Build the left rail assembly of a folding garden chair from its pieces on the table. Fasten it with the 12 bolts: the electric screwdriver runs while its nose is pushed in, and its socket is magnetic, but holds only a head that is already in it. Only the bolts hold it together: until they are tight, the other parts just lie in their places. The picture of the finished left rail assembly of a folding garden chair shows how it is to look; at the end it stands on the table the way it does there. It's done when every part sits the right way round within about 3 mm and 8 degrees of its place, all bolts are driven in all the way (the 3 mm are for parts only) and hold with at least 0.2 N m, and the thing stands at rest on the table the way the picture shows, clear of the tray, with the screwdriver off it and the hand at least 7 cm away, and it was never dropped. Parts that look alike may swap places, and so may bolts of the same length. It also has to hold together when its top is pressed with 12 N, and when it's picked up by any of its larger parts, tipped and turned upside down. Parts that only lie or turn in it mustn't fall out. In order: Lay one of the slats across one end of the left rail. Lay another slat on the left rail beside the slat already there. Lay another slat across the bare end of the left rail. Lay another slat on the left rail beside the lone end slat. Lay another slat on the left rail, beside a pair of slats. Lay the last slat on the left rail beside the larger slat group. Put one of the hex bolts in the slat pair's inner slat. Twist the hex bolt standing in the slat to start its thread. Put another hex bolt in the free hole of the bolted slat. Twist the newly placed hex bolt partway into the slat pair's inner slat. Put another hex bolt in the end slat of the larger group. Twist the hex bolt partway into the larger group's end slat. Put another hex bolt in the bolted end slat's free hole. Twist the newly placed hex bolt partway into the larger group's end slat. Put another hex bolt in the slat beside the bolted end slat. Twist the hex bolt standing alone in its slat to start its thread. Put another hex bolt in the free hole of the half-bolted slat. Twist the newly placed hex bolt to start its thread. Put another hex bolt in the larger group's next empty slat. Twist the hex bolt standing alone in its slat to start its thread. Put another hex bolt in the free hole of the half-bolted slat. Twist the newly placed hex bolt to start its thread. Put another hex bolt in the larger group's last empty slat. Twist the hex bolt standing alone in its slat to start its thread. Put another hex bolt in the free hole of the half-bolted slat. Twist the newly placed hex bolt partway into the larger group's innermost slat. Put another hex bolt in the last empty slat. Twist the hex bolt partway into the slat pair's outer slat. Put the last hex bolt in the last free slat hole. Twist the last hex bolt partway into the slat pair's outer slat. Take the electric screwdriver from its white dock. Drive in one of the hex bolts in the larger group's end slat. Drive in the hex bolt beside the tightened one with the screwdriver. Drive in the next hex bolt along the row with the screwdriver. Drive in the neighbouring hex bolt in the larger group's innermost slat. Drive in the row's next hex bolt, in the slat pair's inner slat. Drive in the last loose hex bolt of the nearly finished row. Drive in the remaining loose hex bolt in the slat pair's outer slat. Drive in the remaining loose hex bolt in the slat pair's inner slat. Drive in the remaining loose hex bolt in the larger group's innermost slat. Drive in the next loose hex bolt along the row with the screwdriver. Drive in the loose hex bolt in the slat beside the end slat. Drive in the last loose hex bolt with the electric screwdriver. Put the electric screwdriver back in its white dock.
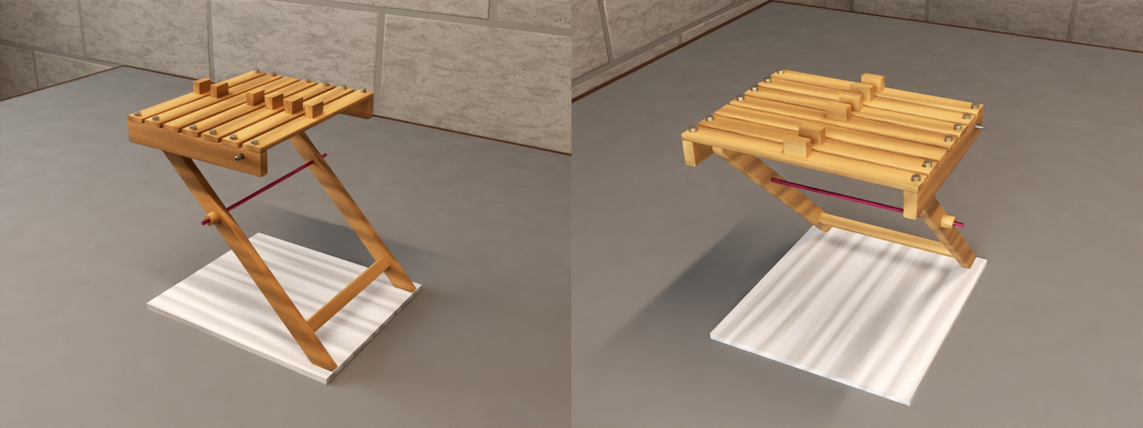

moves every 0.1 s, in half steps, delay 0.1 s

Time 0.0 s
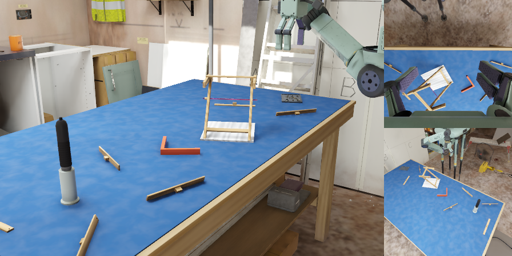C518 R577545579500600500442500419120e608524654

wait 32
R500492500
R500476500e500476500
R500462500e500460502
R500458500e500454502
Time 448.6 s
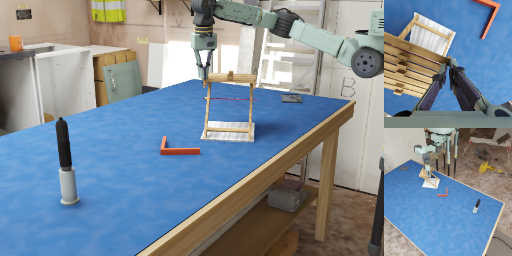C518 R511576636499600502403500474006e589535675

R504504498
R502502496
R500504496
R498504498
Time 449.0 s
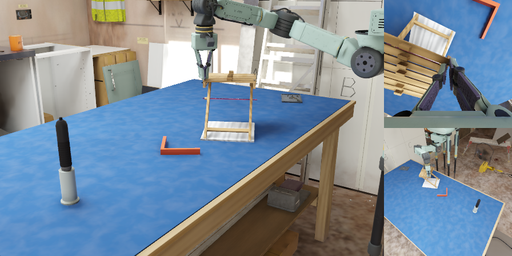C518 R511576636499600503403500474006e589535675

hold
R498502500
R498502502
R500504502
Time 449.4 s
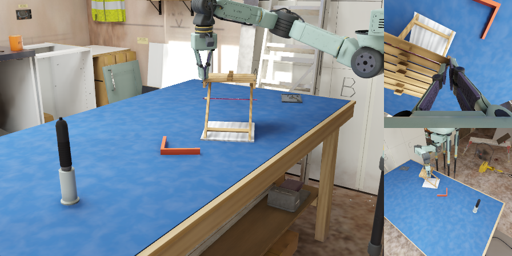C518 R511576636500600503403500474006e589535674

R504504502
R504504500
hold
R500504498
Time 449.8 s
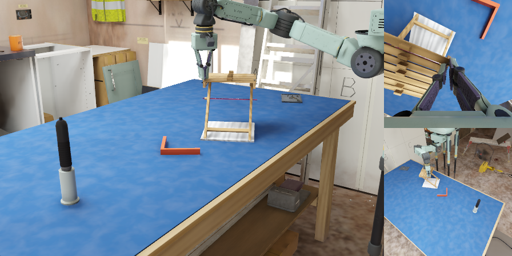C518 R511576636499600502403499474006e590535675

R500502498500512498500
R502504500500536498500
R504504500500554500500
R504502500500562500500
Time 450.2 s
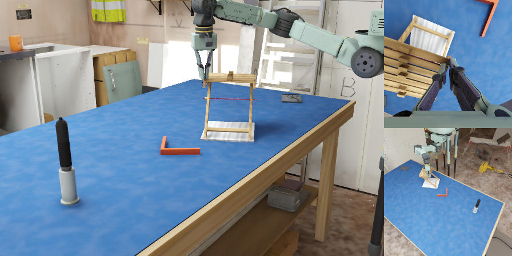C518 R511576636500600503400500491006e590534675

R504504498500562500500
R504504498500562500500
R504504498500562500500
R504504498500564500500
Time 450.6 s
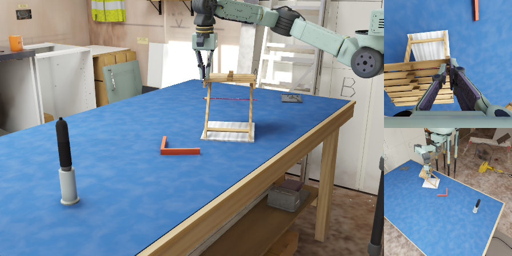C518 R512576636501600503406500535006e590533674

R504504498500562500500
R502504498500562500500
R502504496500562498500
R502504496500562498500
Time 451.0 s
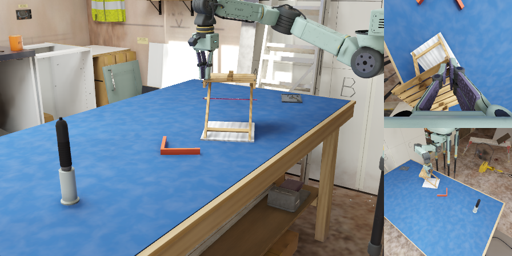C518 R513576635502600502431500573006e591531674

R502504496500562500500
R502504496500562500500
R502504496500560500500
R500506496500562500500
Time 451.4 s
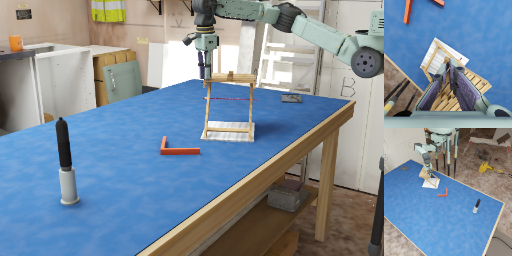C518 R513576634503600501470500595006e591529673

R500506496500564500500
R500504496500564500500
R500504496500560500500
R498506496498560500500
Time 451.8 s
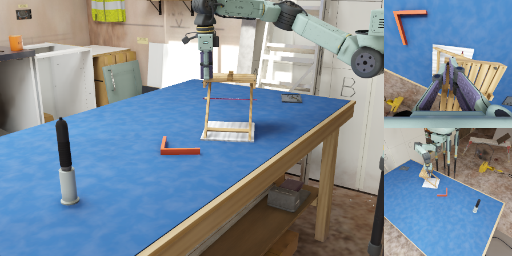C518 R513576634503600500515499599006e592527673

R498506498498548500500
R500506498500526498500
R500506500
hold
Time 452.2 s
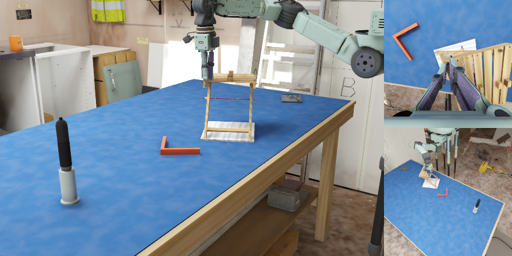C518 R513576633503600499541499591006e592526672

hold
Re504492498
hold
R500506500500500500500
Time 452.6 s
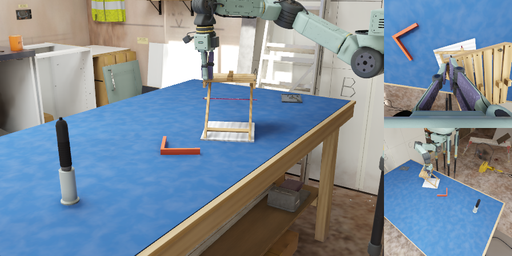C518 R513576633503600499541500591006e593524672

R500506500500500500514
R500504500500500500506
hold
hold
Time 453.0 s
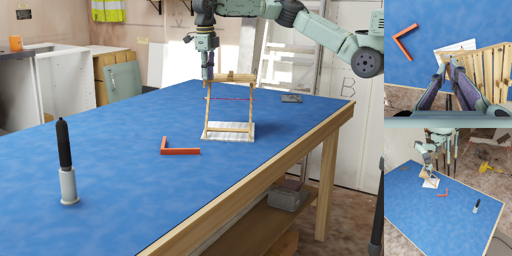C518 R513576633503600499542499591012e593524672

R500500500500496500500
R500498502498484500500
R500498502498472498500
R500498504500456498500
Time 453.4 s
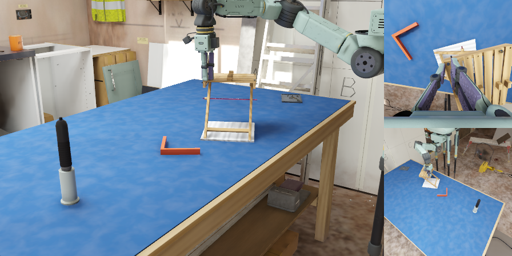C518 R513576633503600499535500594012e592525672

R500500504500444500500
R500500504500438502500
R500500504500436500500
R500500504500438500500
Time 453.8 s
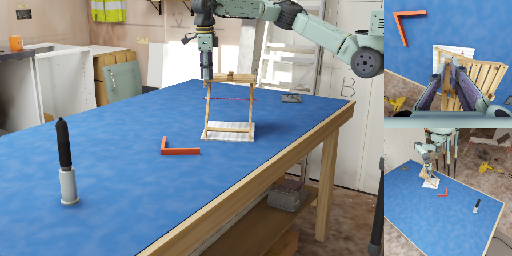C518 R513576634503600500494500600012e592527673

R498500502500438500500
R498500504500436500500
R498500504500436500500
R498502504500436500500
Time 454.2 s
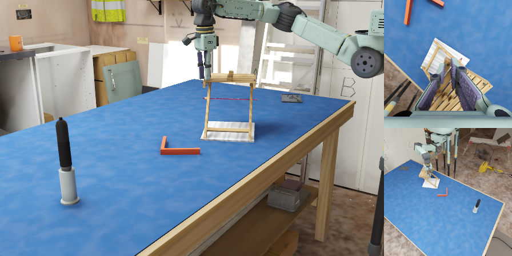C518 R513576635503600501450501587012e591530674

R498500502500438500500
R496500500500438500500
R496500502500438500500
R496500502500438500500
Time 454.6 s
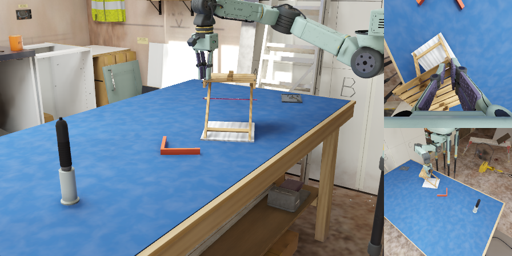C518 R512576635502600502420501561012e590531674

R498500500500438500500
R498500500500436500500
R496500500500436500500
R496500500500438500500
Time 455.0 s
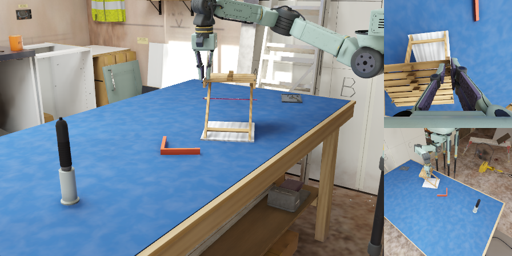C518 R512576635501600502401501513012e590533674

R496500498500440500500
R498502498500456500500
R500502500500474500488
R500500500
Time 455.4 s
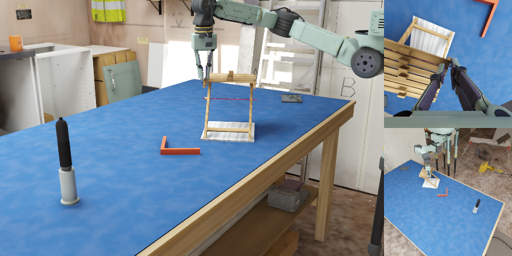C518 R511576635500600502403501476012e589535674

hold
hold
R500502500
hold
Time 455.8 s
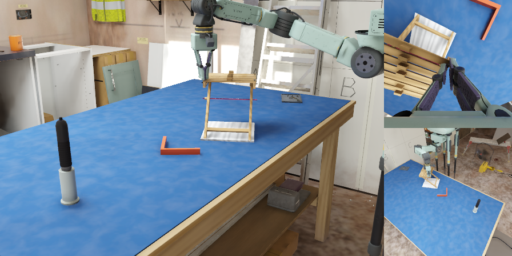C518 R511576635500600503404501474005e589535674

R500504500
R500506500
hold
R500504500
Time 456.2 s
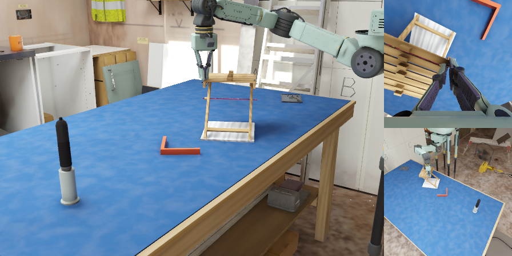C518 R511576635500600503403500474005e589535674

R500504500500508500500
R502504500500538500500
R502504500500570500500
R504504500500588500500
